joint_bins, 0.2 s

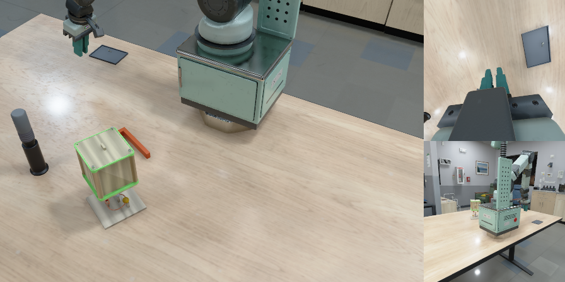R joints 90 45 15 117 110 -15 -99, 82 -496 110, -2 -24 -97, -100 7 0, 12. Camera 950 440 893, -63 -34 -70, -48 88 1

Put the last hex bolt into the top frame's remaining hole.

175 143 158 113 151 106 71 33
